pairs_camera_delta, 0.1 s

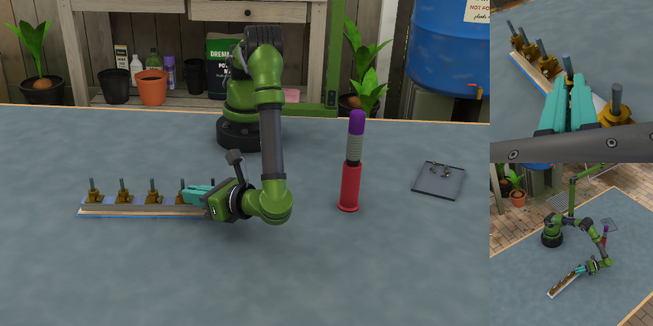R -112 65 1129, -77 -5 64, 60 -40 69, 8. Camera 668, -1 -87 -50

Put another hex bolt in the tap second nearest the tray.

grip=+14
